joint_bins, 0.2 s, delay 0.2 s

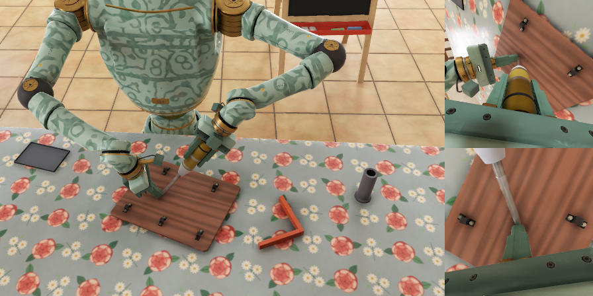R joints 84 12 -96 76 114 -71 150, 497 44 24, -13 38 -91, 94 33 1, 0. L joints 89 65 -93 125 98 -48 70, 457 155 138, 24 -60 -76, 7 79 -61, 37. Torso joints 260. Base. Camera 1279 308 1012, -70 -6 -71, -8 100 -1

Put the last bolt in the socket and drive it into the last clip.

128 127 128 128 127 129 128 1 127 127 128 128 128 129 128 62 128 128 128 128
